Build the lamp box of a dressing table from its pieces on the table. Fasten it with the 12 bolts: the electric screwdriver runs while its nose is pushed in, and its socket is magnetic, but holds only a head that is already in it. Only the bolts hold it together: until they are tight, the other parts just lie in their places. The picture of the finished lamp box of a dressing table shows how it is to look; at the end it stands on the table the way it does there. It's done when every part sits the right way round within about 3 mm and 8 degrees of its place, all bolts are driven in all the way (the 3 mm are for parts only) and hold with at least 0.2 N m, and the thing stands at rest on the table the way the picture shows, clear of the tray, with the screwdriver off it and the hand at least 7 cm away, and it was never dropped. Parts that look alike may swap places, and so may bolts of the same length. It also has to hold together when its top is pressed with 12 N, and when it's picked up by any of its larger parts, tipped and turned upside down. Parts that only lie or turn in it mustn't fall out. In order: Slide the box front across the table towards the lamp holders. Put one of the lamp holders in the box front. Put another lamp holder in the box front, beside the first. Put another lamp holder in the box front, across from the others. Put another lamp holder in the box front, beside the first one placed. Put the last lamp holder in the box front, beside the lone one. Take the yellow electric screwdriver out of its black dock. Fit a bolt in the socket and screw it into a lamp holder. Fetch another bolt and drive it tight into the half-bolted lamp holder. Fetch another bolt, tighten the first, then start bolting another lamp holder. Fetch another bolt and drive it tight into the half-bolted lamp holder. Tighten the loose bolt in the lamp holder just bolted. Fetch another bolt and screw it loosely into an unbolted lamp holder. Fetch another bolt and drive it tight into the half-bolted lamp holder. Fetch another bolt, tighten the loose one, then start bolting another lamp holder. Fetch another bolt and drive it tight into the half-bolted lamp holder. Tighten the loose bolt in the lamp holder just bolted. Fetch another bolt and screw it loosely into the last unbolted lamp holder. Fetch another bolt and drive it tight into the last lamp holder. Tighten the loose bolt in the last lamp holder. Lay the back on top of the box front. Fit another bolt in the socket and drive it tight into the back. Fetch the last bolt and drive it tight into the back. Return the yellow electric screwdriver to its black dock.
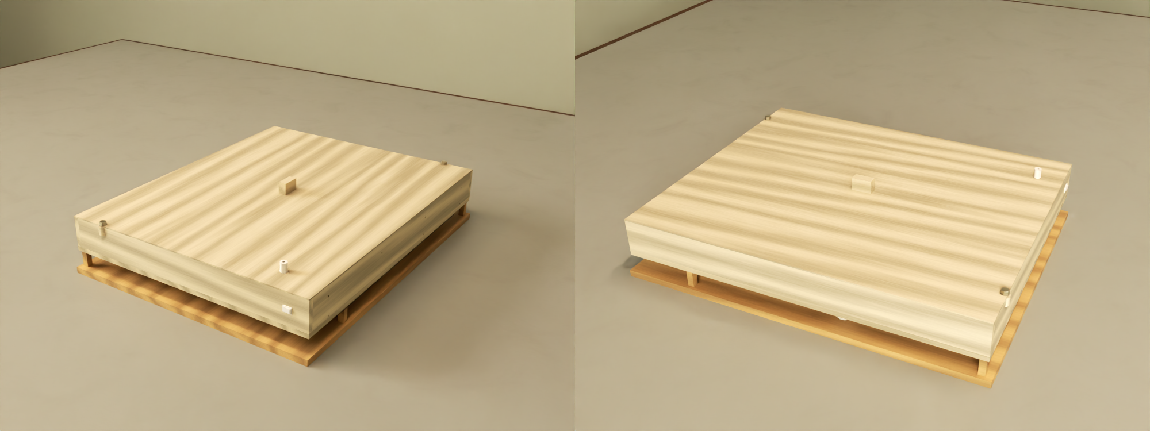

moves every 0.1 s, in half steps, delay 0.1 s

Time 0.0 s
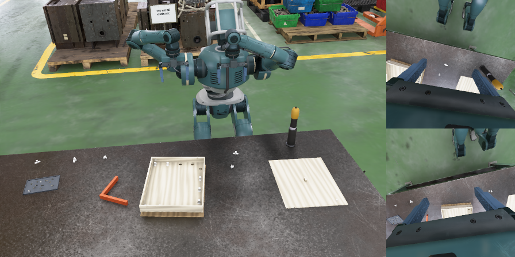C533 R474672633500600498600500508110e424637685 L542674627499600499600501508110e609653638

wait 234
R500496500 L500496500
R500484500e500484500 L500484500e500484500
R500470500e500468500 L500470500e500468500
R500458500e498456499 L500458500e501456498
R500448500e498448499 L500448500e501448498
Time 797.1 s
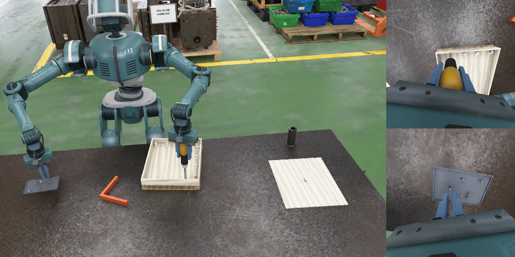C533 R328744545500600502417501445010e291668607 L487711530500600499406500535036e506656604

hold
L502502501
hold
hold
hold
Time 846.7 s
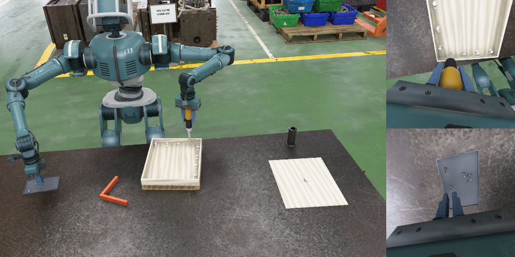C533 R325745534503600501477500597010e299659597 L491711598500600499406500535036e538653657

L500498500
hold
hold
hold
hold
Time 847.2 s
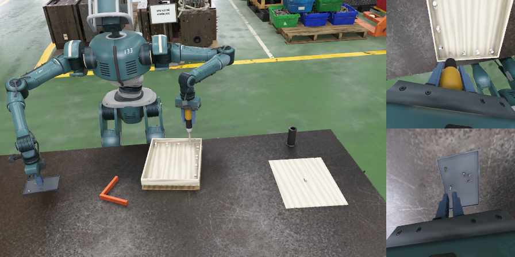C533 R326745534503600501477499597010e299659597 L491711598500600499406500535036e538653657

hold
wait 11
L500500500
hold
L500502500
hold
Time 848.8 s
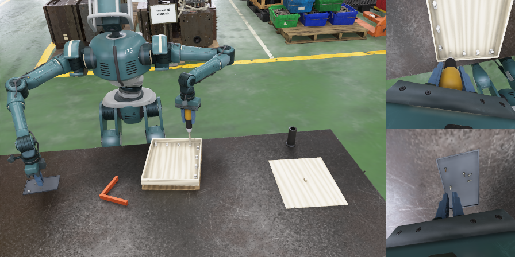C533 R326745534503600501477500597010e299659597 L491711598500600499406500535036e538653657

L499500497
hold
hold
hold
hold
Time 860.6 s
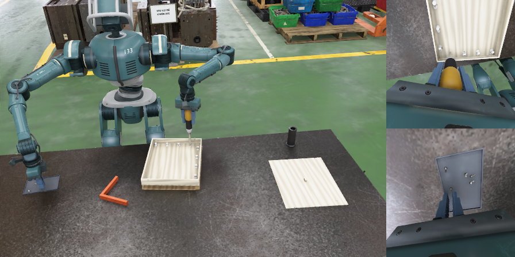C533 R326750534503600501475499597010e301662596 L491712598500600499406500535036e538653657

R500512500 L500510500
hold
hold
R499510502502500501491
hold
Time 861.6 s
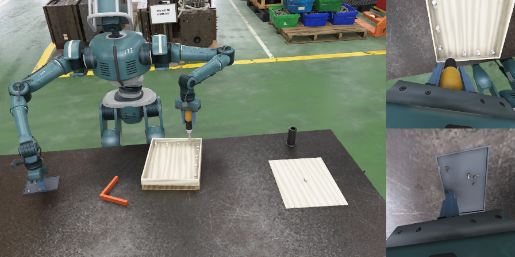C533 R326752533503600500474500597000e302663596 L491713598500600499406500535036e538653657

L500498500
L500496500
hold
hold
hold
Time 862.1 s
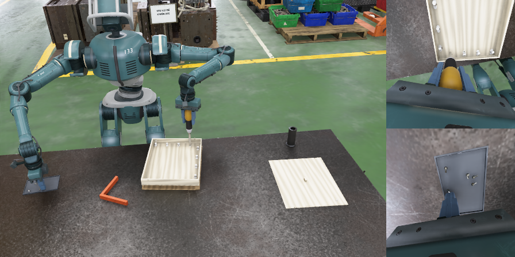C533 R326752534502600501474500597000e302663596 L491713598500600498406500535036e538653657

hold
hold
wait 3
R499510502500500500514
R498510504500500500507
R495510504
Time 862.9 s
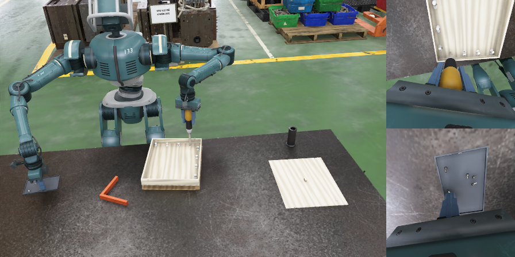C533 R326752534502600501474500597001e302663596 L491713598500600498406500535036e538653657

hold
hold
hold
hold
hold
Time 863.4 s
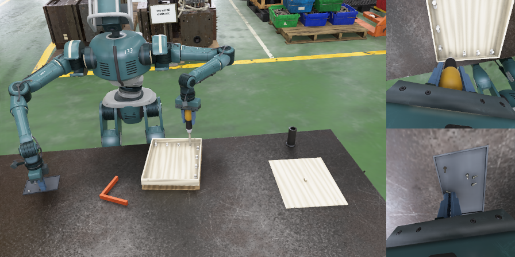C533 R326752534503600501474500597004e302663596 L491713598500600499406500535036e538653657

hold
hold
R497504501500500500495
hold
R497504501
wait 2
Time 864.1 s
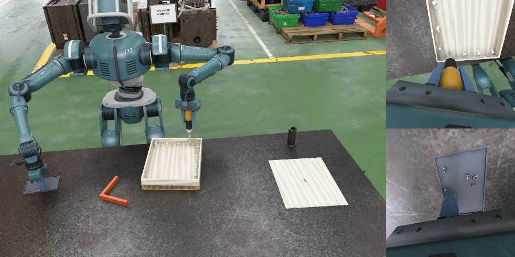C533 R326752534503600501474500597000e302663596 L491713598500600499406500535036e538653657

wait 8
R497504501502500501514
R497504501502500501509
hold
hold
hold
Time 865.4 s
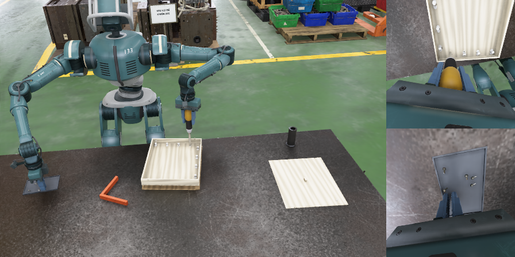C533 R326752534502600501474499597008e302663596 L491713598500600498406500535036e538653657

R498502499
R500496500
R500478500
R503462499
R503462499
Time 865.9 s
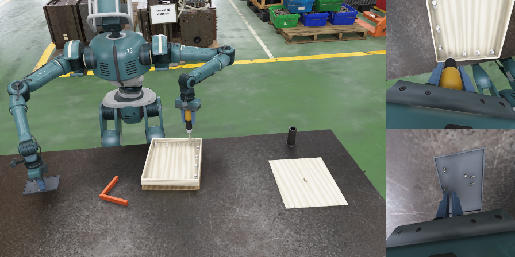C533 R326749534502600501474499597008e301662596 L491713598500600499406500535036e538653657

R501470498
R500484500
hold
hold
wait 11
L500500500500498500500
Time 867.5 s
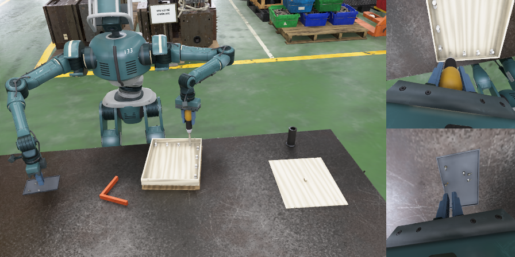C533 R326744534502600501474499597008e299659597 L491713598500600499406500535036e538653657

hold
L500500500500496500500
L500500500500494500500
L499498502500494500500
L499494502
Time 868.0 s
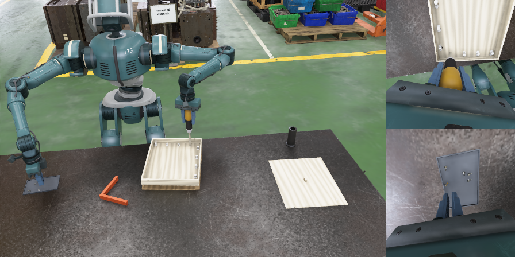C533 R326744534502600501474499597008e299659597 L491713598500600499405500531036e538653657

L500492500
hold
hold
hold
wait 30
R498500499500498500500 L499496502
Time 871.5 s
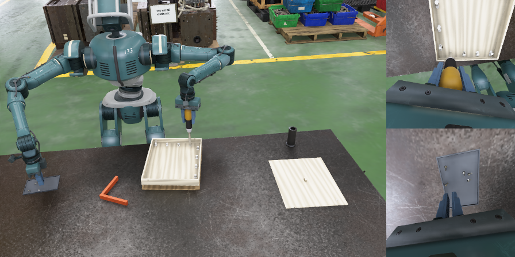C533 R326744534502600501474499597008e299659597 L491712598500600499405500530036e538653657

R498500499500488500500 L498488499
R496500500500472500500 L499478497
R494500499500448500500 L501472498
R489502499500428500500 L500472500
R489502499500418500500 L499482502
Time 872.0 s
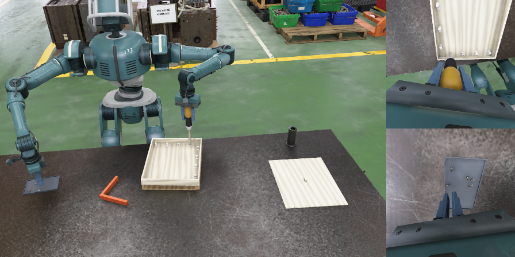C533 R325744534502600502447499585008e299659597 L491707598500600499405500530036e538652657

R489500499500414500500
R491500500500412500500
R491502500501414498500
R489502499501414498500e497496501
R488500501500414500500 Le499498497
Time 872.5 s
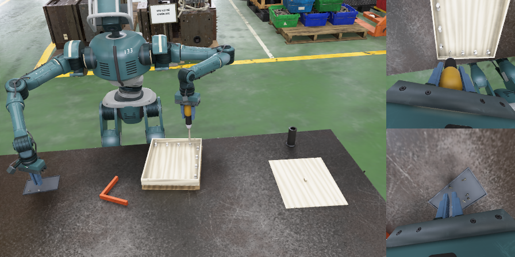C533 R323745534500600503402500521008e299660598 L491706598500600499405500530036e538652657

R489498499499414502500
R491500500500420500500
R493504501500440500500 L500500500
R494500499500460500500
R498498499500480500500
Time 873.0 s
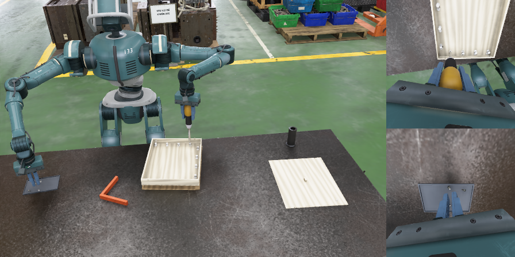C533 R320745534498600502411499455008e298659598 L491706598500600499405500530036e538652657

hold
hold
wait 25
R500506500500496500500
R498518499500488500500
R497530501500484500500
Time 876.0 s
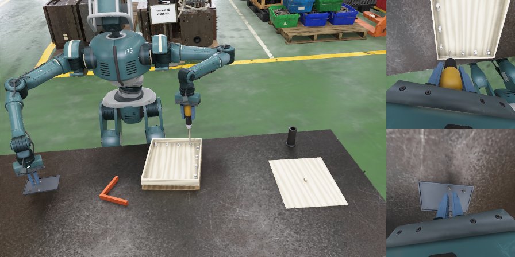C533 R320745534498600502414499449008e298660598 L491706598500600499405500530036e538652657

R499536502500484500500
R499530502500488500500
R500518500
R499508497
hold
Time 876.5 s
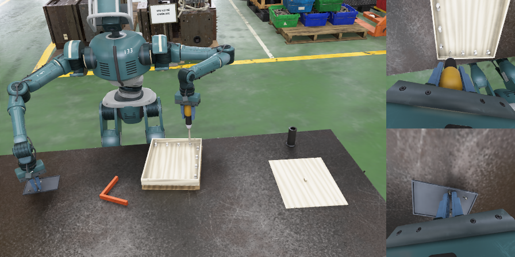C533 R320752534498600502420500440008e300664597 L491706598500600499405500530036e538652657

hold
R500504500500500500492
hold
hold
hold
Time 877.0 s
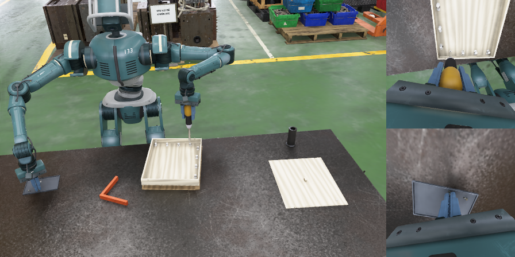C533 R320752534498600502420500439002e300664597 L491706598500600499405500530036e538652657

hold
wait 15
R499498502 L500492500
R499486502 L498478499
R507472504498498495500 L492464498
R523464508497494489500 L482456495
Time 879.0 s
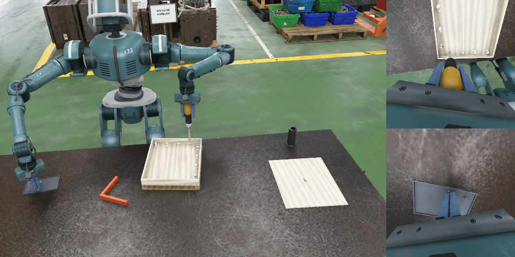C533 R320750534498600502420500439002e300663597 L490703598500600499405500530036e538652657

R543468513495490479500 L463460485
R564480520492484469500 L437478470
R579492525488480462500 L419492460502502501500
R585494526486478461500 L412498457
R587492527484478460500 L411498458
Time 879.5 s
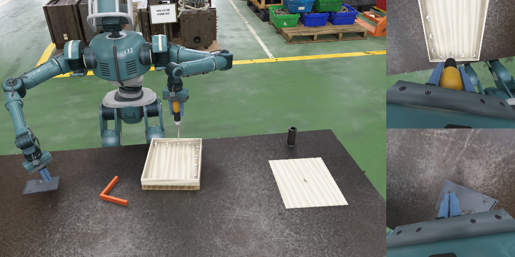C533 R336745539523597496431513429002e293662603 L475697591500600500405500531036e534653641

R589492528483478459500 L414496462e449500408
R586494529480478460500 L414496462498502499500
R582494529478480459500 L414498462
R582492529477482461500 L413500459499502502500
R582490529476484463500 L411500458
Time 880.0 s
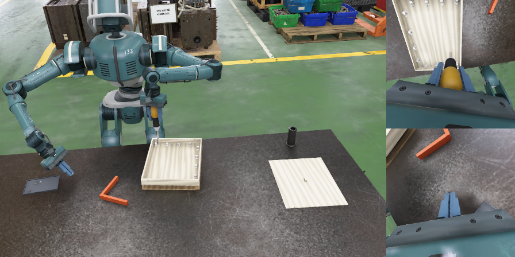C533 R359743547558580488454520414002e288668610 L452697580501600499405501532036e519654616

R585486528475484462500 L409498458
R585484528473484461500 L414496458
R585484528472486463500 L416496458500502500500
R584486530472488463500 L416498461
R580490528471490465500 L416498463
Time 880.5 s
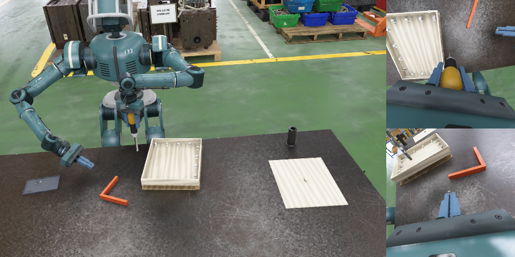C533 R382739555584551482473511404002e289681616 L428697568500600500406500533036e498654599

R575496525475494469500 L416496463497502501500
R569500515482496479500 L419496465
R557502503489498487500e539534495 L430502470
R546506494 L448506478
R532508494 L473508486
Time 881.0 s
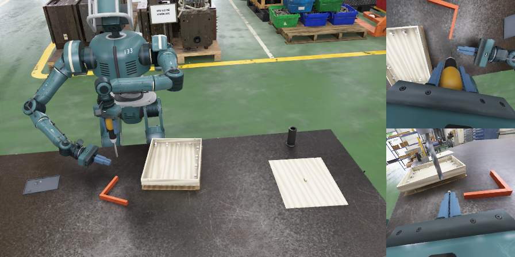C533 R399738559593529479478500402002e298698621 L407697559500600499406501534036e476652591

R520506497 L490508493
hold
hold
R500500500
hold
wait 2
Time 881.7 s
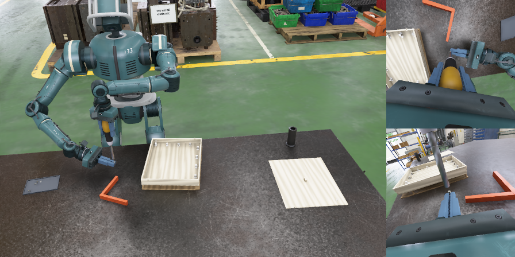C533 R403739558593529479478500402002e301699619 L405698558500600499406500534036e472653590

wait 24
L500500500
L502504501
L502508501
L502508501
L500508500
L500508500
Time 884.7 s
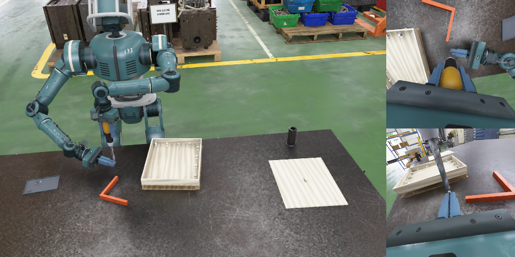C533 R403739558593529479478500402002e301699619 L405700558500600499406500534036e473654590

L499508502
L500508500
L500508500
R500498500 L500508500
L500508500
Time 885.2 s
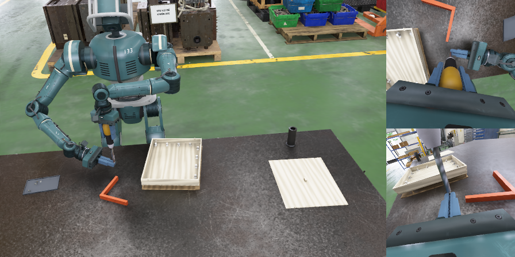C533 R403740558593530479478500402002e301699619 L405703558500600499406500534036e473655590

hold
L502506501
hold
hold
L500508500
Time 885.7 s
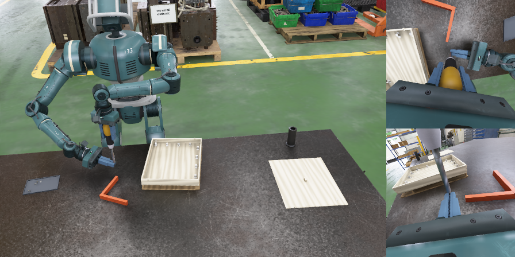C533 R403740558593530479478500402002e301699619 L405703558500600499406500534036e473655590

hold
hold
hold
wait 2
Le500494500
hold
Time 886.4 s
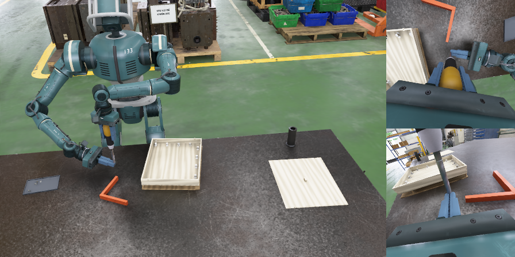C533 R403740558593530479478500402001e301699619 L405704558500600499406500534036e473655590

hold
hold
L502502501
L501500503
R500496500498500499500 L501498503
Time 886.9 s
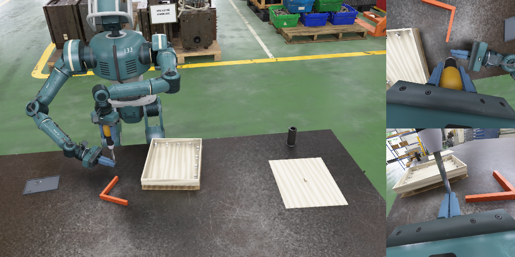C533 R403740558593530479478500402001e302699619 L405704558500600499406500534036e473654590

L502498501
L502498501
hold
hold
hold
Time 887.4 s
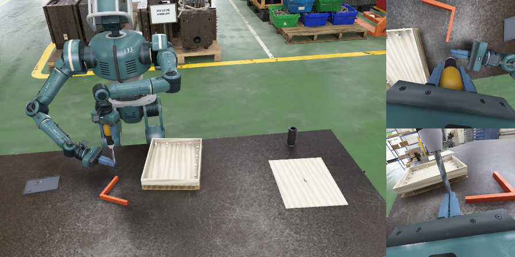C533 R403739558593529479478499402001e302699619 L405703558500600498406500534036e473654590

hold
hold
hold
hold
hold
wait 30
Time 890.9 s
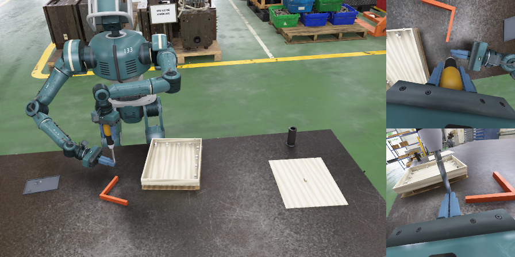C533 R403739558593529479478499402001e302699619 L405703558500600498406500534036e473654590

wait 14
R500500500500500500514
R500500500500500500509
hold
hold
hold
hold
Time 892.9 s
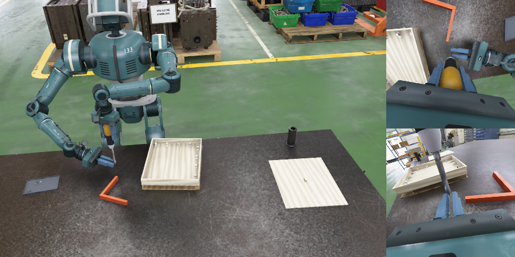C533 R403739558593529479478499402010e302699619 L405703558500600499406500534036e473654590

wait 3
L500496500
R495500502 L500492500
R480496503 L501484503
R460492504500500504504 L510476507
R434494502497498514500 L527474517
R414500496495496527500 L549478528
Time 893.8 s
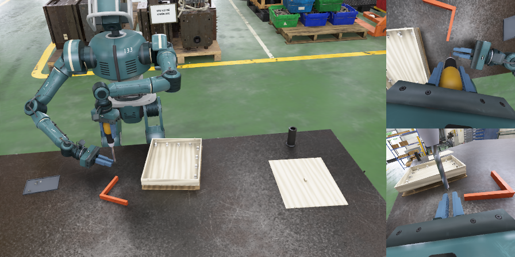C533 R399739559593531479478499402013e299697620 L406700558500600499406500534036e474653590

R403506488495492540500 L574488536
R395512481494490551500 L591498542
R390514477494488555500 L594502544
R389514476496486556500 L592502543
R387514475498486555500 L588500543
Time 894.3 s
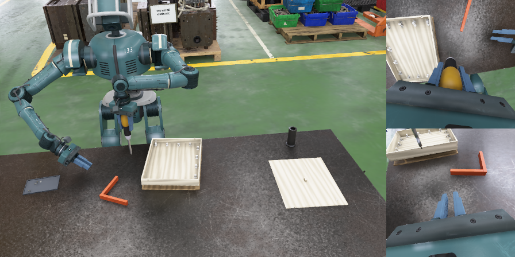C533 R372740555576562483489486402014e287678618 L426698568500600498406500534036e495653597

R385514479500484556500 L585500544
R385514483501482555500 L585500544
R382512484501482555500 L588502543
R382510484504480554500 L590502544
R387506484506478553500 L589500546
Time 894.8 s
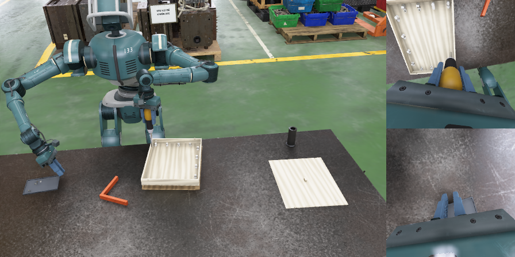C533 R341744549537592490511485402014e285667615 L449699580500600498406500534036e517654613

R398504483506480548500 L585496549
R415502485508482540500 L583496548
R445502489506488528500 L586498547
R473502495503494515500 L590498544
R492500498 L587500541
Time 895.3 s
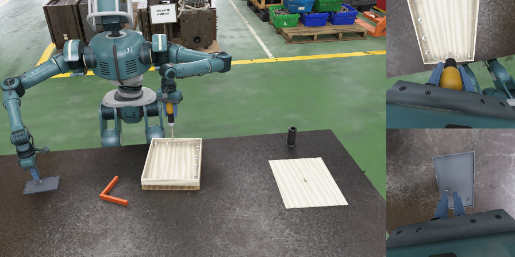C533 R316745545500600498530499405014e288664610 L473699593500600499406500534036e533652639

L576504535
L554514526
L533522515
L515522506
L504516502
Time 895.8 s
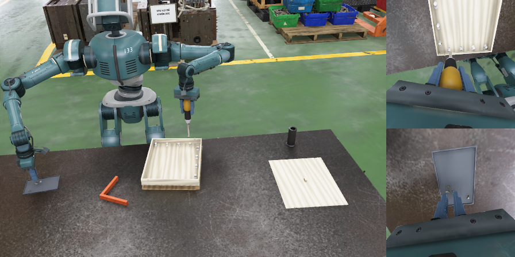C533 R315745544497600499531500405014e288664609 L490702601500600499406500534036e538650660

L500506500
L500500500
hold
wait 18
L500500500
L501504503
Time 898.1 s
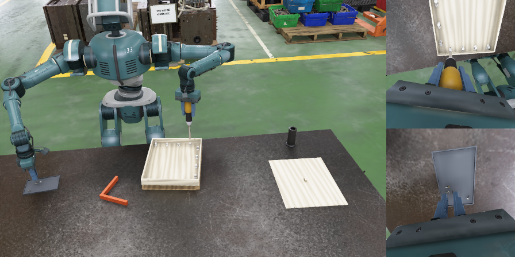C533 R315745544497600499531500405014e288664609 L491704602500600499406500534036e538650661

L501508503
L499510502
L500510500
L502508501
L499506502
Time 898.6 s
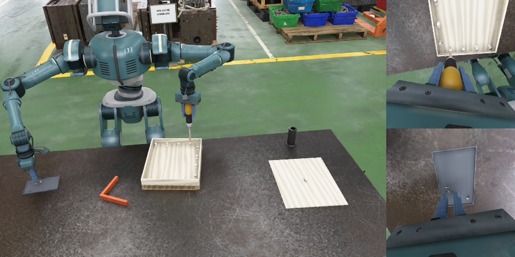C533 R315745544497600499531500405014e288664609 L491707602500600499406500534036e538651661

L497506501
L498508499
L501510498
L502508501
L502506501
